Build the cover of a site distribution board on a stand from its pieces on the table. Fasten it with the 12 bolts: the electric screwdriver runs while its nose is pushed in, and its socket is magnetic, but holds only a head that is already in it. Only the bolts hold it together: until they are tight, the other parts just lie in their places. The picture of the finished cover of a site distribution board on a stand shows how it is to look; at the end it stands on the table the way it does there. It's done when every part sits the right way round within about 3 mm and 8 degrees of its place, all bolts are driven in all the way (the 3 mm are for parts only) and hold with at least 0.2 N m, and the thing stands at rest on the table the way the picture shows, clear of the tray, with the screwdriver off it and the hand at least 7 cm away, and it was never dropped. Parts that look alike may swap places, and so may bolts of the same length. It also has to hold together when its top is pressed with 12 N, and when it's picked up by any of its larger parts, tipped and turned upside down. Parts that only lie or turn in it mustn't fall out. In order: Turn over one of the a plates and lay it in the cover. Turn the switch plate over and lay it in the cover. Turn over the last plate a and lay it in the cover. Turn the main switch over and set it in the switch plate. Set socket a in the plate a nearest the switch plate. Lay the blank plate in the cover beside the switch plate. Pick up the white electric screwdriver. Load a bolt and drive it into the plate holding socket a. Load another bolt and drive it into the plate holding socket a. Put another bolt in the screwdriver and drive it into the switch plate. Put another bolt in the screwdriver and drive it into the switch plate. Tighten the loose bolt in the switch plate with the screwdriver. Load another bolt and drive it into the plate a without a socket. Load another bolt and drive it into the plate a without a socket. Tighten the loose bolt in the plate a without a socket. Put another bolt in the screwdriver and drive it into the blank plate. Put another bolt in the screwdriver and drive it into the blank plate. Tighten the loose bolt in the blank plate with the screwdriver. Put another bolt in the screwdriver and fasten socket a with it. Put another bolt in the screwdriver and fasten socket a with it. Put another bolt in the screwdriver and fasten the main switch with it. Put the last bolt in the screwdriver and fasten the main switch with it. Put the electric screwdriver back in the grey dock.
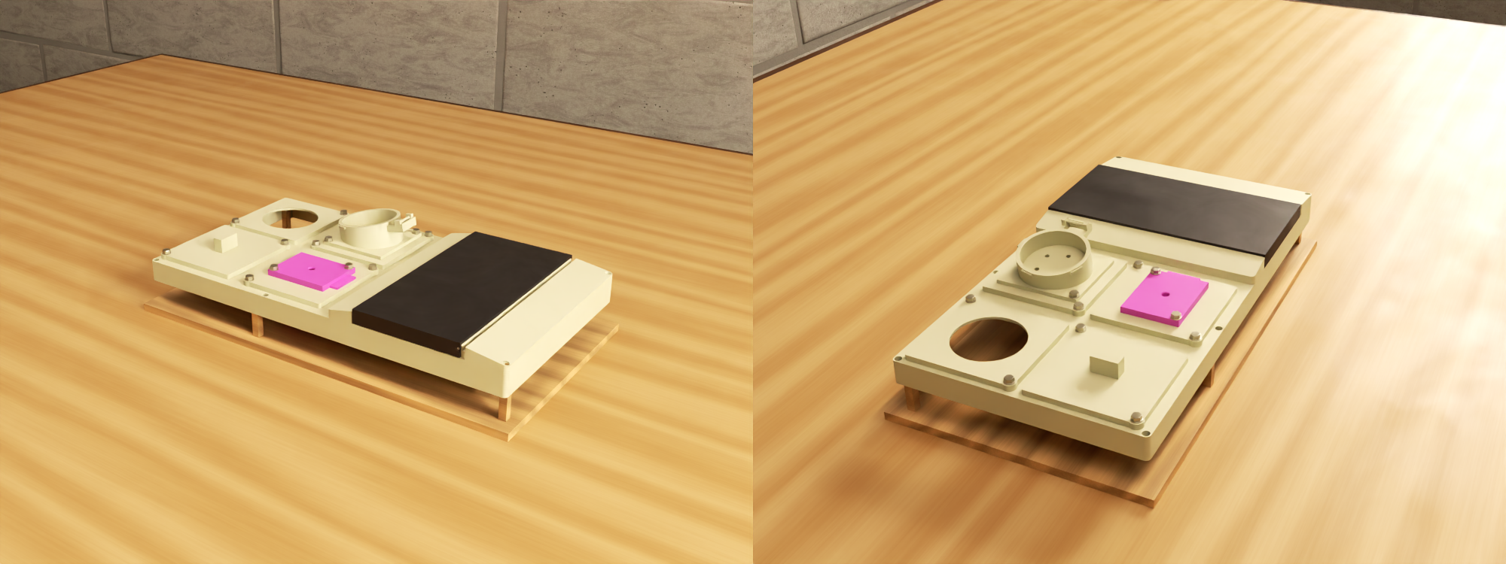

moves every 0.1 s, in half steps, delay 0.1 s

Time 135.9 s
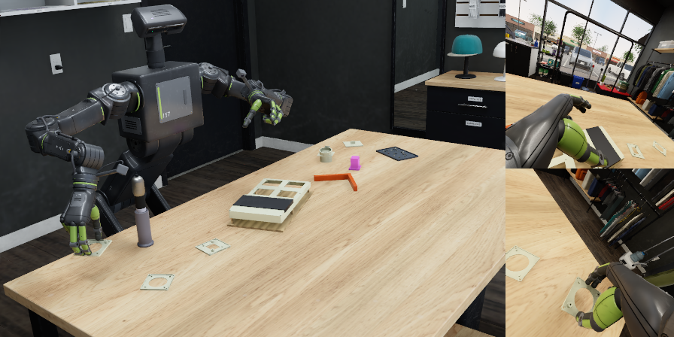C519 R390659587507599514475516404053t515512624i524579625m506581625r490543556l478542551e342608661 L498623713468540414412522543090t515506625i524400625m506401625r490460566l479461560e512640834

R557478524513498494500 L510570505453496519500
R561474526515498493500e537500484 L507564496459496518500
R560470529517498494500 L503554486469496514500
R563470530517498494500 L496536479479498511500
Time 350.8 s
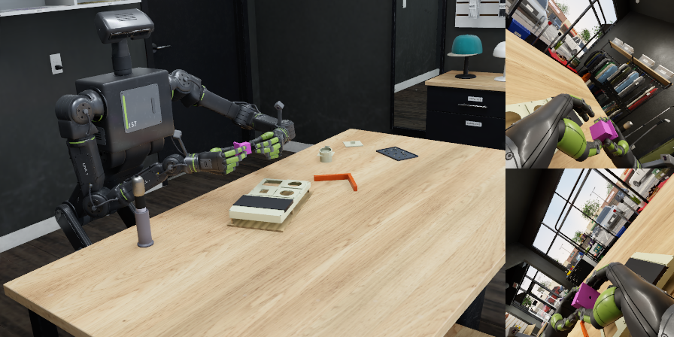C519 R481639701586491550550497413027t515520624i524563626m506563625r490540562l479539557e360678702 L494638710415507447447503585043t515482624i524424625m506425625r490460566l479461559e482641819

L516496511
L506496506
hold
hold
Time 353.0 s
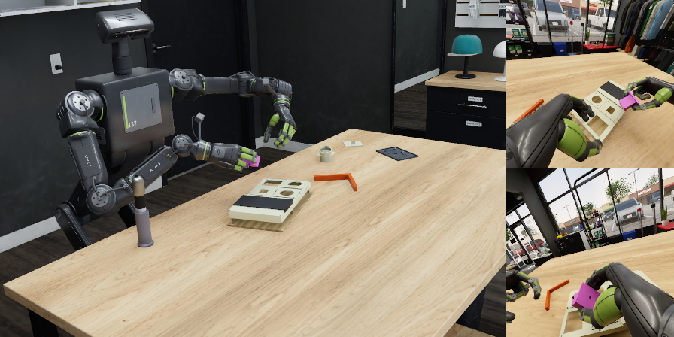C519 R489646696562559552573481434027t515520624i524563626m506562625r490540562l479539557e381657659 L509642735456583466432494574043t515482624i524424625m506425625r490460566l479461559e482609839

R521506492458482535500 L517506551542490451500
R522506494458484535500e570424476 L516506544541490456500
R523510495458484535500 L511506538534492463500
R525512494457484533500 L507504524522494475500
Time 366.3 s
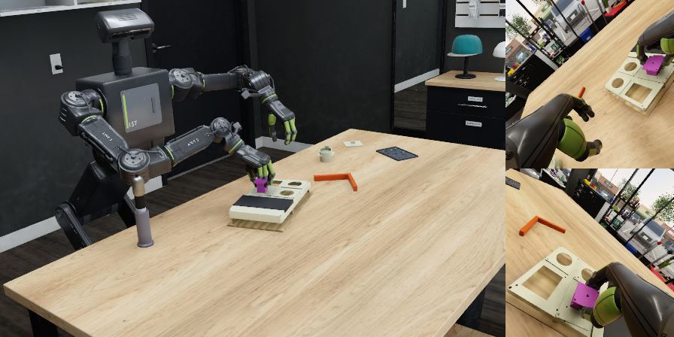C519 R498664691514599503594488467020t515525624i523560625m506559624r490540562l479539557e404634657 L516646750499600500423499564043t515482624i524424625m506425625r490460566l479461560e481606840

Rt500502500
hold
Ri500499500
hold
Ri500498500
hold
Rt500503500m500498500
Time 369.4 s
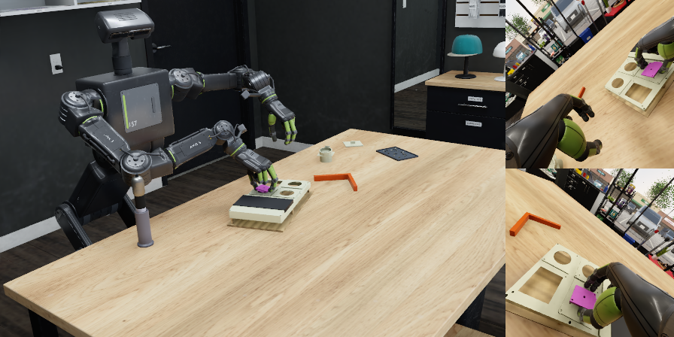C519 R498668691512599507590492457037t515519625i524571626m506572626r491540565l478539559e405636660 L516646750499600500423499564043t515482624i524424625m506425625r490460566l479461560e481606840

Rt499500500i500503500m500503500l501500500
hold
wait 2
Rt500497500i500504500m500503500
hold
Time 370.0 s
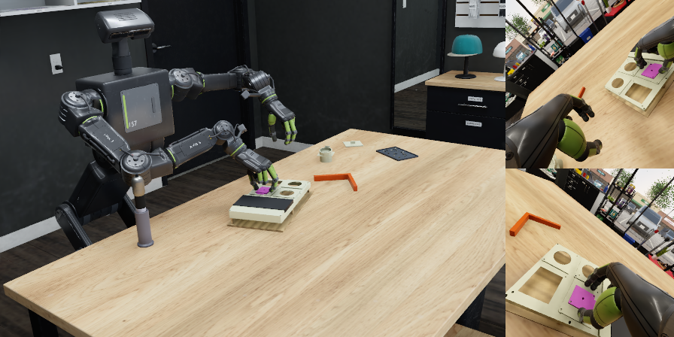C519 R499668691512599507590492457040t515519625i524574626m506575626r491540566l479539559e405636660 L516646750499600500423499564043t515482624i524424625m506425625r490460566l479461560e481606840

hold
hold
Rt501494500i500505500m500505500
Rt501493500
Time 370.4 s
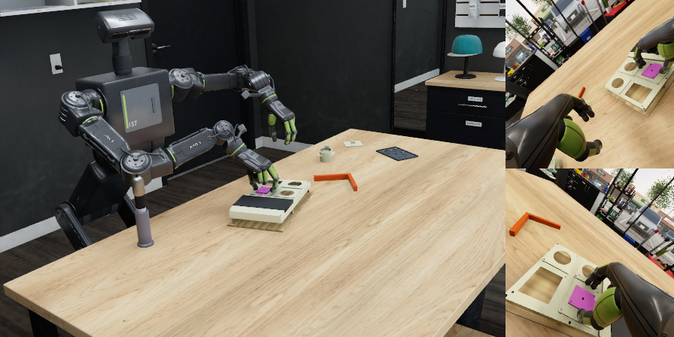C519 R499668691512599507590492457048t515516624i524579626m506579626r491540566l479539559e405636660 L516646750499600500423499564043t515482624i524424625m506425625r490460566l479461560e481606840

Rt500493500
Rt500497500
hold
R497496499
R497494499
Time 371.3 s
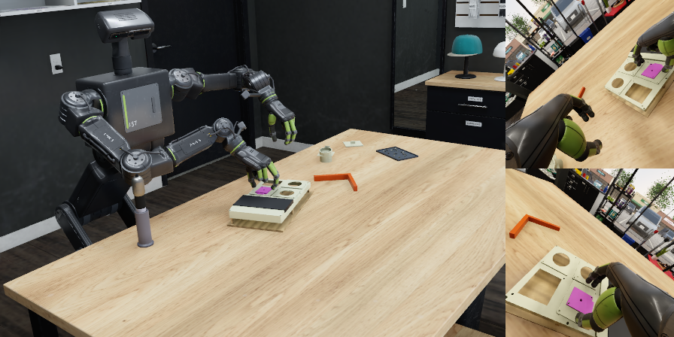C519 R498665691512599507590492457057t515511624i524582626m506582626r491540566l479539559e405636659 L516646750499600500423499564043t515482624i524424625m506425625r490460566l479461560e481606840

R498458501
R498464501
R500474500
R499482498e508484498
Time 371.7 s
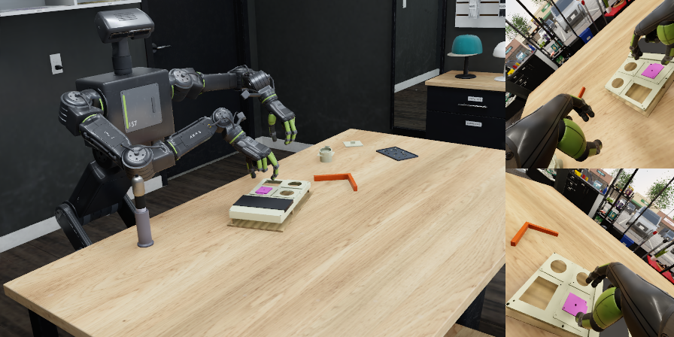C519 R499657691512599507590492457056t515511624i524582626m506582626r491540566l479539559e407632659 L516646750499600500423499564043t515482624i524424625m506425625r490460566l479461560e481606840

hold
R497496499
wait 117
L502500503
L507504512501498497500t500501500i500499500m500499500
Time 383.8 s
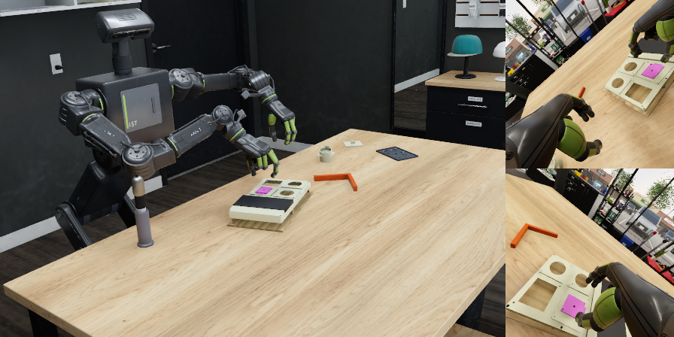C519 R499656691512599507590492457056t515511624i524582626m506582626r491540566l479539559e408630658 L516646750499600500424499564043t515482624i524424625m506425625r490460566l479461560e481606840

L521510527501492497500t500513500i500487500m500487500
L536514544500490500500t500515500i500485500m500485500
L550518558500486500500
L559518565499484498500
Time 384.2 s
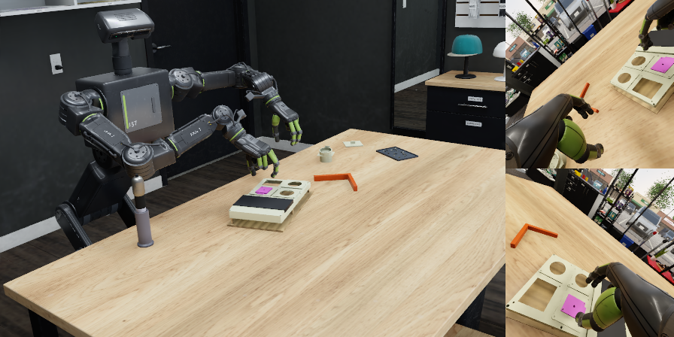C519 R499656691512599507590492457056t515511624i524582626m506582626r491540566l479539559e408630658 L522649757499600500420499560067t515494624i524411626m507412625r490460566l479461560e477600845

L564522566499484498500
L567526567499484498500
L567528567499484498500
L562526567501484497500
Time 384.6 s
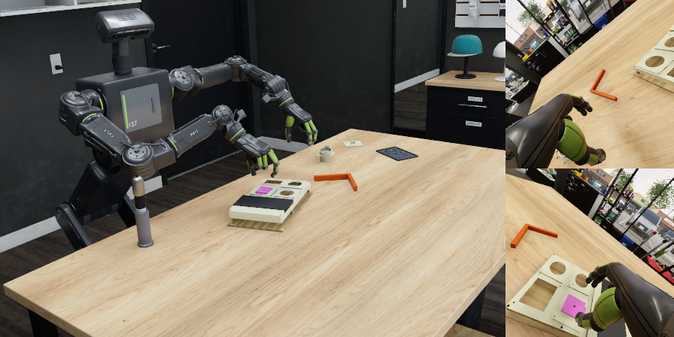C519 R499656691512599507590492457056t515511624i524582626m506582626r491540566l479539559e407630658 L537655772500600500413500550073t515497624i524409626m507410625r490460566l479461560e474596848

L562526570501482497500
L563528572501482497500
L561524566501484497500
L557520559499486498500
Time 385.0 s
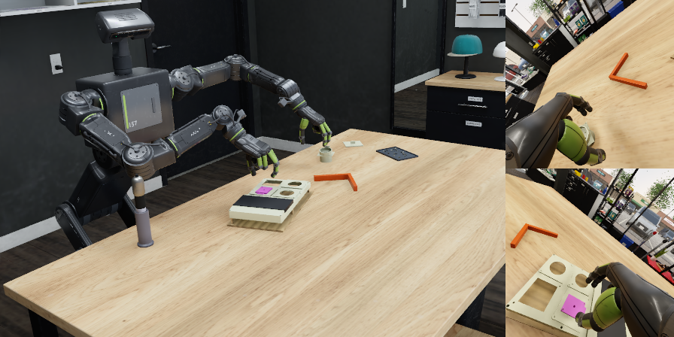C519 R499656691512599507590492457056t515511624i524582626m506582626r491540566l479539559e407630658 L551661788501600500407501538073t515497624i524409626m507410625r490460566l479461560e474596848

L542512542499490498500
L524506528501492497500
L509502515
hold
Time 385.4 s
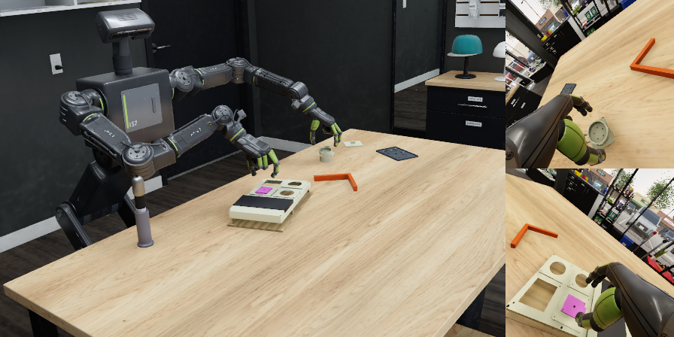C519 R499656691512599507590492457056t515511624i524582626m506582626r491540566l479539559e407630658 L560665796502600499405502531073t515497624i524409626m507410625r490460566l479461560e475598847

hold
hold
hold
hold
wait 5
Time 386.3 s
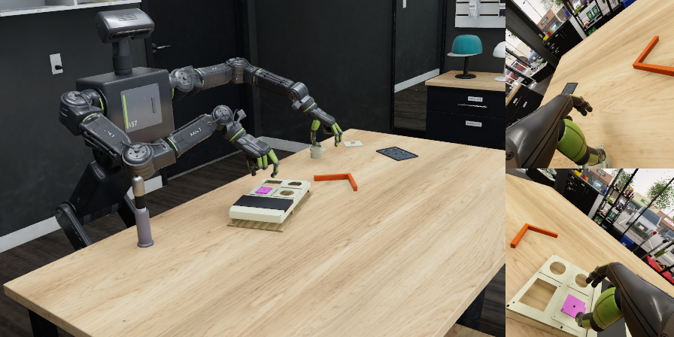C519 R499656691512599507590492457056t515511624i524582626m506582626r491540566l479539559e407630658 L560665796502600500405502531073t515497624i524409626m507410625r490460566l479461560e475598847

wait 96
L497494499
L497488499
L497480502
L493472507500502500500
L487476517500506500500
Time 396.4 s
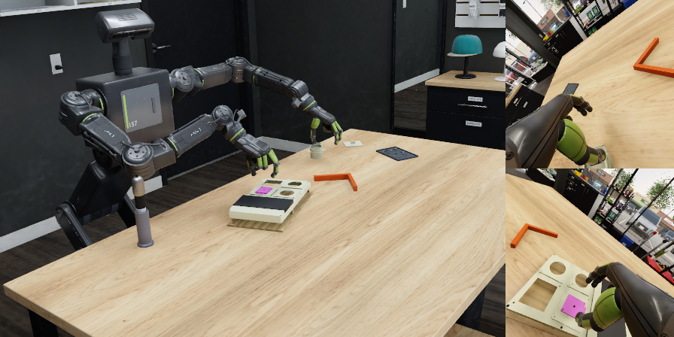C519 R499656691512599507590492457056t515511624i524582626m506582626r491540566l479539559e407630658 L559661797502600500405502532073t515497624i524409626m507410625r490460566l479461560e474596848

L477488531500510500500
L469504540501512502500
L466514547501514502500e474468516
L470516542500512500500
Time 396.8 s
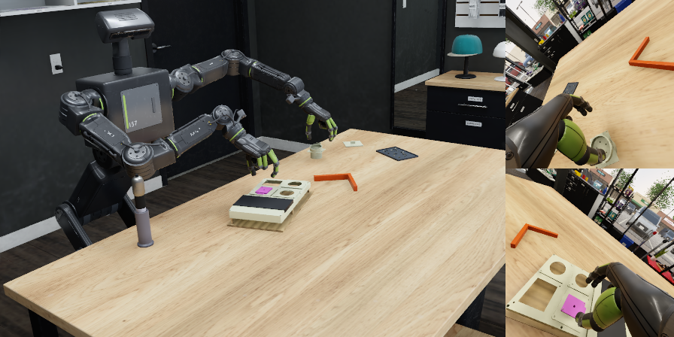C519 R499656691512599507590492457056t515511624i524582626m506582626r491540566l479539559e407630658 L554662805501600500408501540073t515497624i524409625m507410625r490460566l479461560e469588851

L480512529498508501500
L489506516
L496500505500502500500
hold
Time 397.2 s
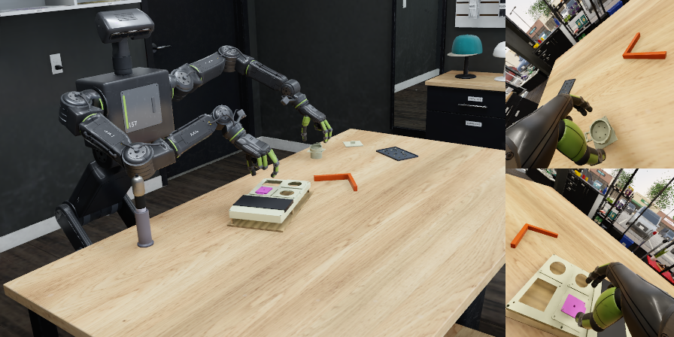C519 R499656691512599507590492457056t515511624i524582626m506582626r491540566l479539559e407630658 L551664809501600499410501544073t515497624i524409625m507410625r490460566l479461560e467586852

hold
hold
hold
L497498499
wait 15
L497500499
L498504501t500498500i500502500m500502500
L500514500t500495500r500500499l500500499
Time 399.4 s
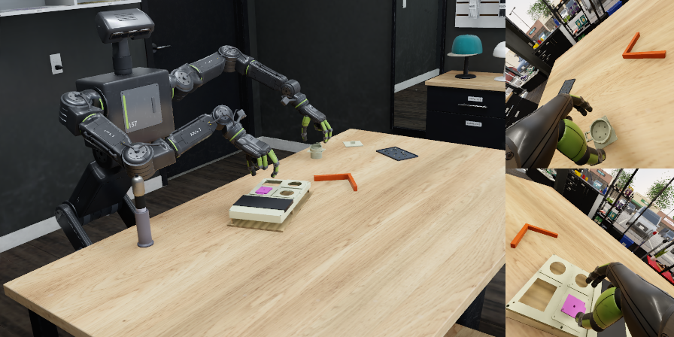C519 R499656691512599507590492457056t515511624i524582626m506582626r491540566l479539559e407630658 L551665809501600499410501544073t515497624i524409625m507410625r490460566l479461560e467586852

L499522498t500494500m500502500r500500497l500500498
L498528497t501500500r499500500l500500501
L497534499t500502500r500500501l500500501
L497530499r500500502
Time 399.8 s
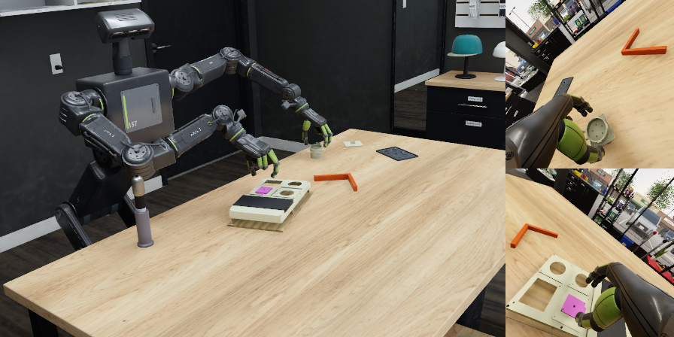C519 R499656691512599507590492457056t515511624i524582626m506582626r491540566l479539559e407630658 L552669809501600499410501544066t515493624i524411625m506411625r490460564l479461558e469588851

L499522498
L499516498
L496512498
L497510499
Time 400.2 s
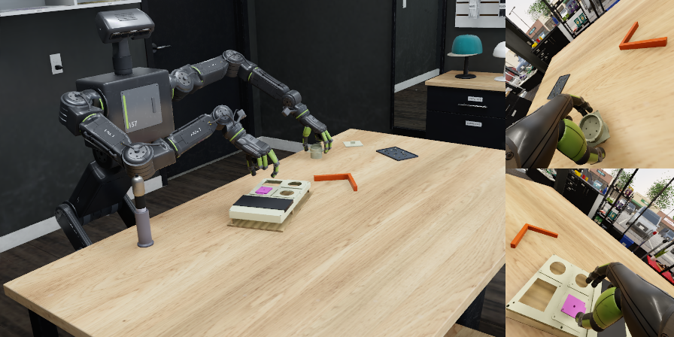C519 R499656691512599507590492457056t515511624i524582626m506582626r491540566l479539559e407630658 L552676809501600499410501544068t515495624i524411625m506412625r490460566l479461560e471591850

L498506501
L498502501
hold
L497500499
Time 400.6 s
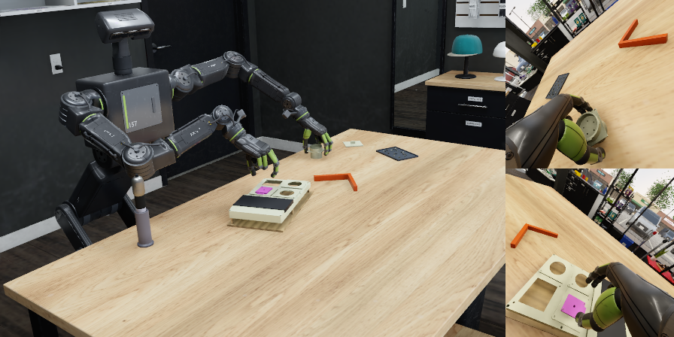C519 R499656691512599507590492457056t515511624i524582626m506582626r491540566l479539559e407630658 L552677810501600500410501544068t515495624i524411625m506412625r490460566l479461560e471592850

Lt500497500i500502500m500502500
Lt500495500i500505500m500505500
Lt500495500m500505500
Lt500495500i500505500m500505500
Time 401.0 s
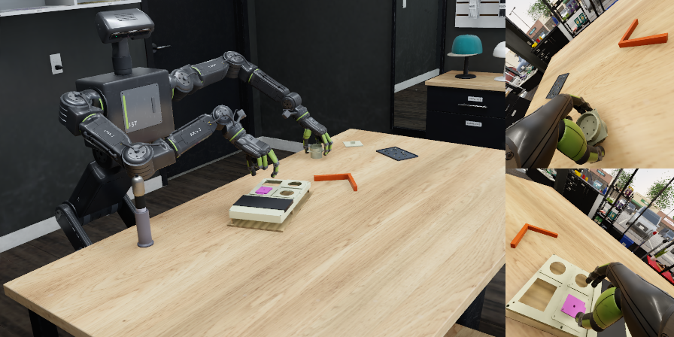C519 R499656691512599507590492457056t515511624i524582626m506582626r491540566l479539559e407630658 L552677810501600500410501544060t515491624i524415625m506416625r490460566l479461560e471592850

Lt500495500i500505500m500505500
Li500505500m500505500
Lt500496500i500505500m500505500
Lt500501500i500505500m500505500
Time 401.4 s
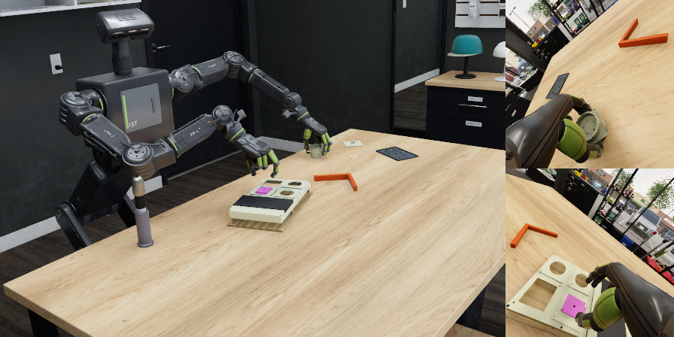C519 R499656691512599507590492457056t515511624i524582626m506582626r491540566l479539559e407630658 L552677810501600500410501544051t515487624i524421626m506422625r490460566l479461560e471592850

Li500501500m500505500
Li500499500m500505500
Lt500498500i500501500m500501500
Lt500494500i500503500m500501500r500500499l500500499
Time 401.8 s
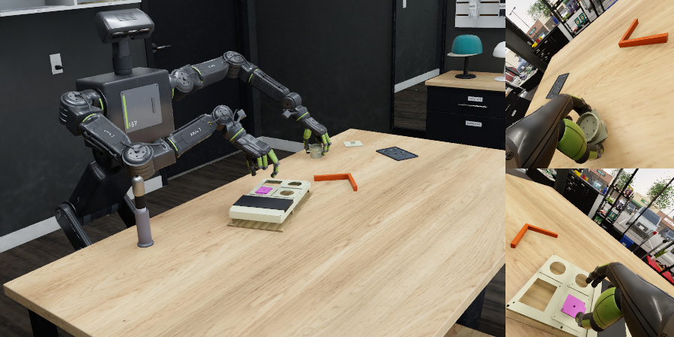C519 R499656691512599507590492457056t515511624i524582626m506582626r491540566l479539559e407630658 L552677810501600500410501544050t515488624i524422626m506425626r490460566l479461560e471592850

Lm500501499r500500497l500500498
Li500503500m500503499l501500497
Li500503499r500500497
Lr500499498l500499498
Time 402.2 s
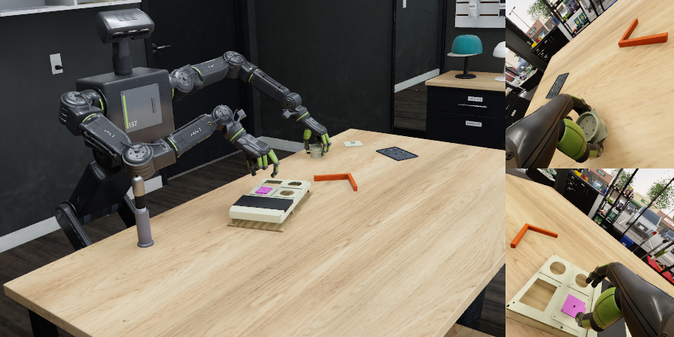C519 R499656691512599507590492457056t515511624i524582626m506582626r491540566l479539559e407630658 L552678810501600500410501544047t515487624i524424625m506426625r490460563l479461557e471592850

Lr500499498
Ll500499499
hold
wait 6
Lt501495500
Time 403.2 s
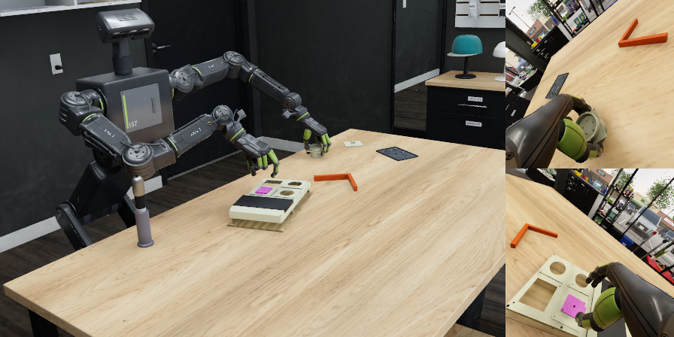C519 R499656691512599507590492457056t515511624i524582626m506582626r491540566l479539559e407630658 L552678810501600500410501544046t515487625i524424625m506426625r490459561l479460555e471592850

hold
hold
hold
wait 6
R497494499
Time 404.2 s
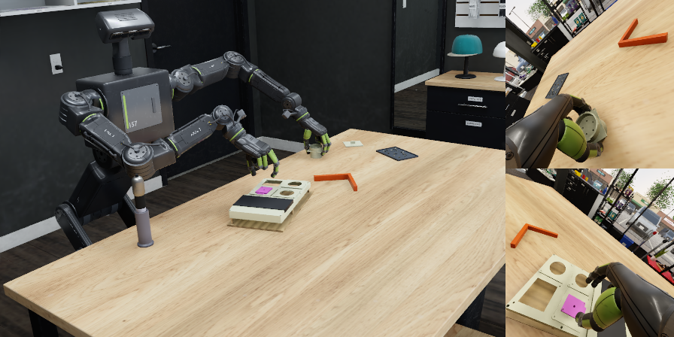C519 R499656691512599507590492457056t515511624i524582626m506582626r491540566l479539559e407630658 L552678810501600500410501544046t515486625i524424625m506426625r490459561l479460555e471592850

R496484498
R492470495 L496490498
R487448494498502501500 L496480498i499502500
R483428492498504501500 L496470498499502498500
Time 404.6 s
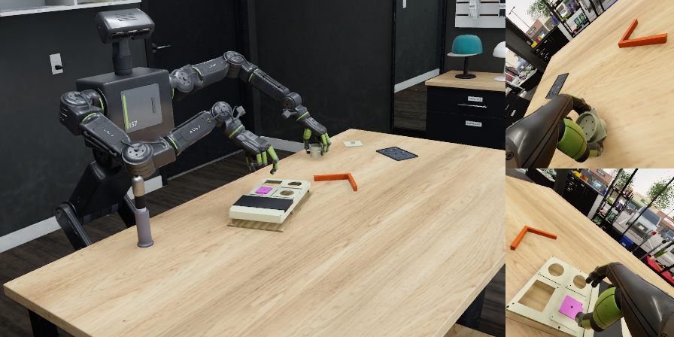C519 R498650690512599507590492457056t515511624i524582626m506582626r491540566l479539559e408628657 L552676809501600500410501544046t515486625i524424625m506426625r490459561l479460555e470591850

R485408491499504503500 L496458498499504498500
R488398488499504503500 L495450496500508500500t500496499
R485392491e520432497 L496448493500518500500
R480394491499502503500e513416490 L496452486500532500500
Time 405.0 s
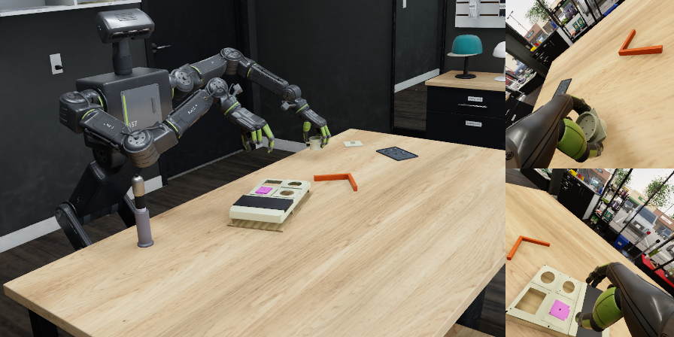C519 R495629688511599506589493454056t515511624i524582626m506582626r491540566l479539559e411616656 L552667808501600499414502551046t515486624i523424625m506426625r490459561l479460555e468588852

R481390488499504503500e504394483 L494456478500546500500
R479400485499504503500e493388481 L492462472500554500500e511530495
R469416477498504501500e478402476 L494464471500558500500t499497500
R456440471499504503500e466430472 L491468470500560500500e525540483
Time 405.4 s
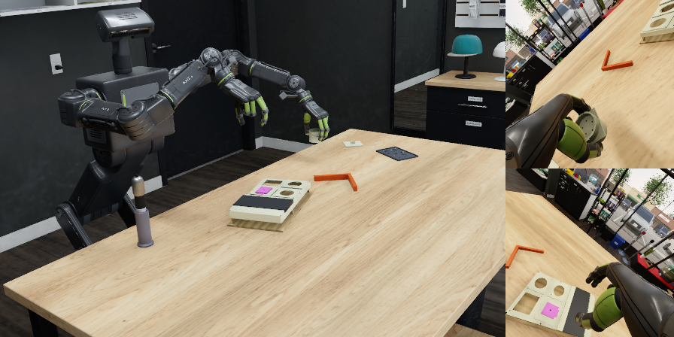C519 R491610686509599505588494452056t515511624i524582626m506582626r491540566l479539559e411599652 L551660804501600499435502576045t515485624i523424625m506426625r490459561l479460555e469590852

R442460458501504502500e449448459 L488468465502560499500
R427482446499504503500e434470446 L483476457502560499500
R419498437499504503500 L475480447500558500500t501496500i501501500
R415500435 L469480442500558500500
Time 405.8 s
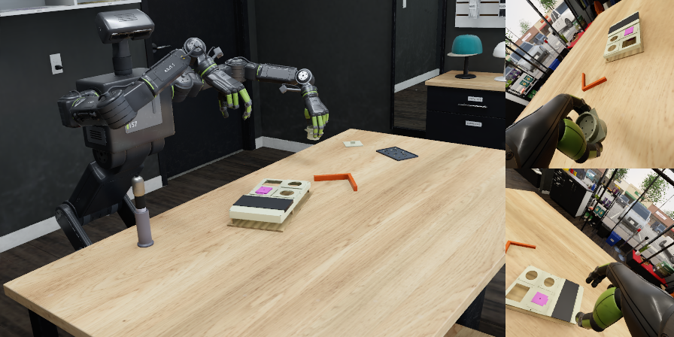C519 R478603676508600504586495449056t515511624i524582626m506582626r491540566l479539559e400587643 L549654796501600498475502597046t514486624i523424625m506426625r490459561l479460555e475598847

R415504437499504503500 L464484438501560502500
R411502440e421508459 L465482435501560502500
R410500438499504503500 L462482434500558500500t500497500
R409498436499504503500 L457482435500556500500
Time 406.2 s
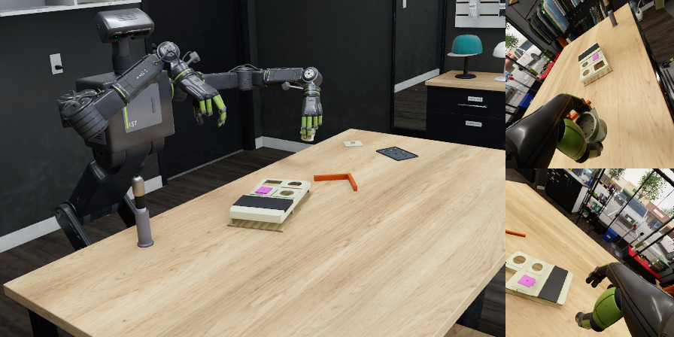C519 R457604660507600503584495447056t515511624i524582626m506582626r491540566l479539559e377591630 L541650780500600498525502597045t515485624i524424625m506426625r490459561l479460555e484607837

R412498437499504503500 L452484429502556499500e533518451
R416496436499504503500e412508483 L450486423502554499500i499501500
R414496433500504504500 L448490419501552502500
R413494431499504503500 L447492418501552502500
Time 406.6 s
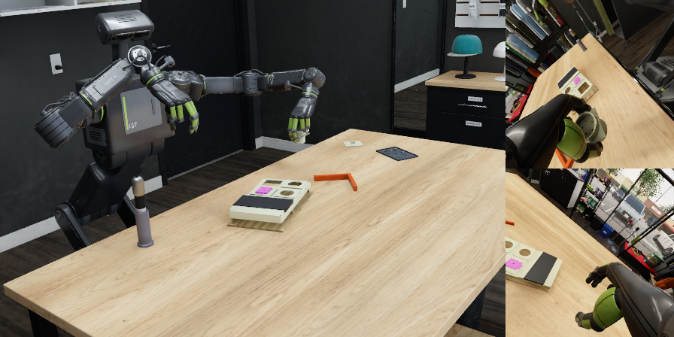C519 R439603645506600503583497444056t515511624i524582626m506582626r491540566l479539559e357594625 L530648763499600499562501579046t515486624i524424625m506426625r490459561l479460555e491611825

R419500433499504503500 L445492419500552500500
R422502435499504503500 L444492420500552500500
R424504441499504503500 L445494421500548500500
R427510446498504504500e418506515 L446496423501544502500
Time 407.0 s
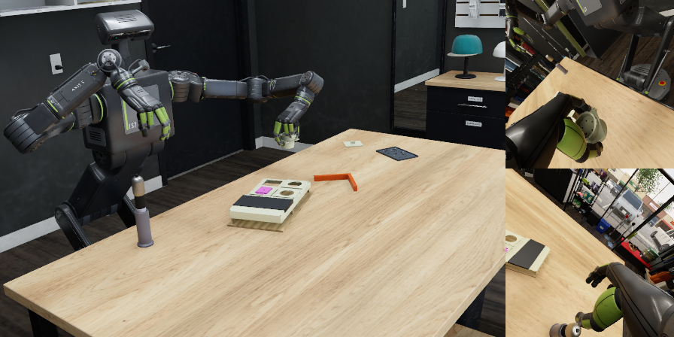C519 R422604631504600502581498441056t515511624i524582626m506582626r491540566l479539559e337597626 L519647745499600500587501549046t515485624i523424625m506426625r490459561l479460555e497614810

R437528454498504504500 L446498423501540502500e515500425
R446550462499506503500e430518520 L446500423500538500500e513488429
R462574472499506503500 L446504423498536501500e510488428
R475590478498506504500 L444510424498536501500e505490424
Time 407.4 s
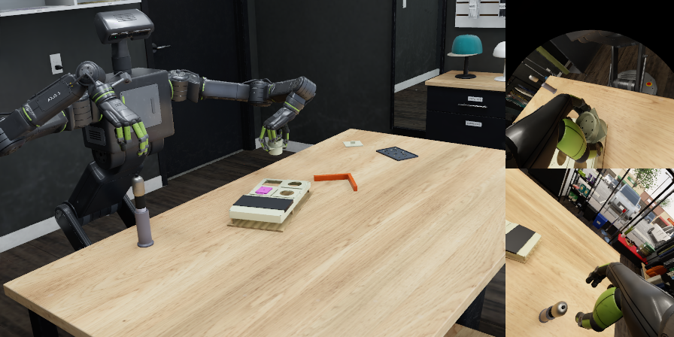C519 R410615622501600501579499439056t515511624i524582626m506582626r491540566l479539559e321600631 L507648728499600501598501521045t515485624i523424625m506426625r490459561l479460555e500613794

R481584484497506502500 L445508426500536500500e501488422
R480572491498504501500 L445504426500536500500e498480417
R485552495499504503500 L445506426500536500500
R491528496 L445502426497534499500e485482411
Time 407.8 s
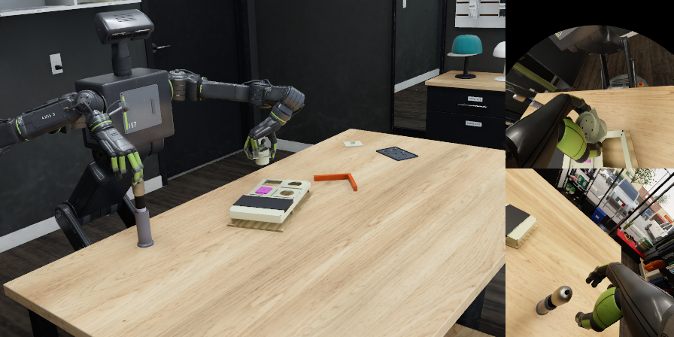C519 R406631619499600500577500436056t515511624i524582626m506582626r491540566l479539559e313601635 L495649711499600501600501494045t515485624i523424625m506426625r490459561l479460555e499610775

R496514498e495502503 L449506435498530501500e483480419
L457502445498528501500
L470504462500520500500e484492447
Re500500500 L482500478499512498500
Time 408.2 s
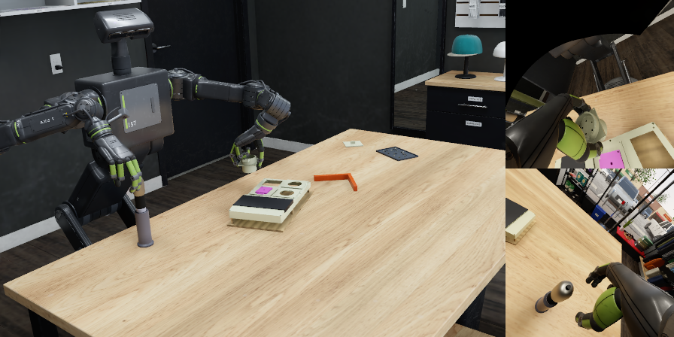C519 R406633618499600499576500435056t515511624i524582626m506582626r491540566l479539559e313602635 L486651698499600502596502474045t515485624i523424625m506426625r490459561l479460555e495607760

L491498494
R500494504
hold
hold
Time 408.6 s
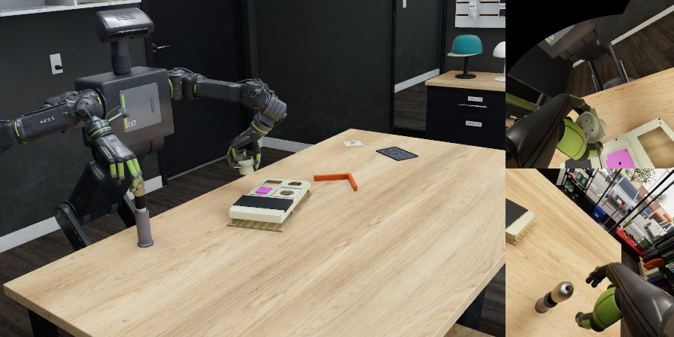C519 R406633618499600499576500435056t515511624i524582626m506582626r491540566l479539559e313601635 L485651697499600501596501472045t515485624i523424625m506426625r490459561l479460555e495606758

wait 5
R499496503
R501490502
R501478502
R502462503
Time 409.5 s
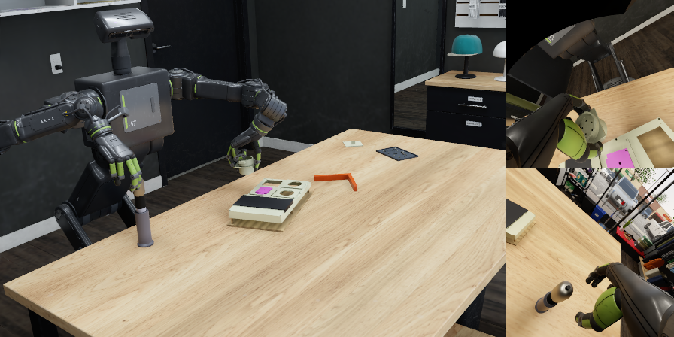C519 R406632618499600499576500435056t515511624i524582626m506582626r491540566l479539559e313601635 L485651697499600501596501472045t515485624i523424625m506426625r490459561l479460555e495606758

R503450505
R503448505
R499454503
R499464503
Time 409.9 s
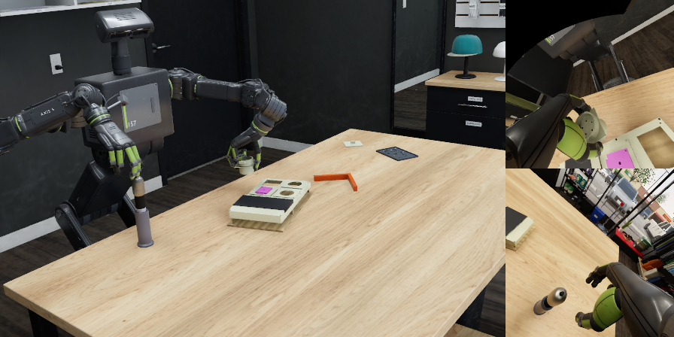C519 R406623619499600499576500435056t515511624i524582626m506582626r491540566l479539559e316601633 L485651697499600501596501472045t515485624i523424625m506426625r490459561l479460555e495606758

R499476503
hold
hold
hold
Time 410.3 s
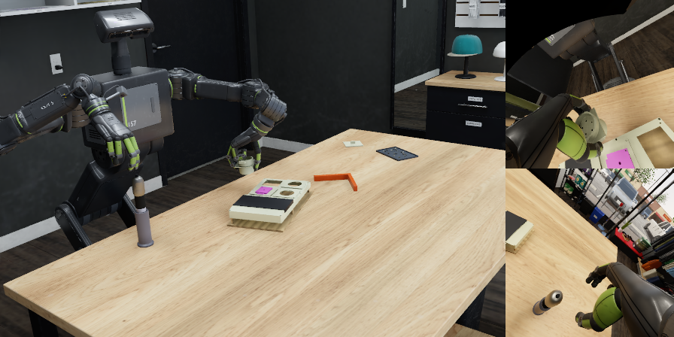C519 R406618618499600500576500435056t515511624i524582626m506582626r491540566l479539559e318600632 L485651697499600501596501472045t515485624i523424625m506426625r490459561l479460555e495606758

hold
R499496503
Li501502500
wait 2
Li500501500 B501500500
B502501500
R501498502 B503502500
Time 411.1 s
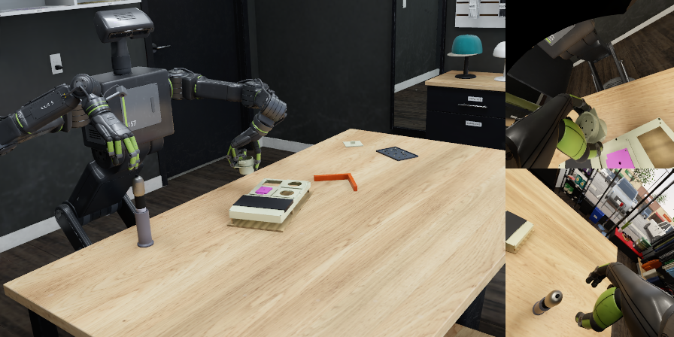C519 R406618618499600499576500435056t515511624i524582626m506582626r491540566l479539559e318600632 L485651697499600501596501472045t515485624i524424625m506426625r490459561l479460555e495606758

B504503500
B506504500
B507504501
B507505501
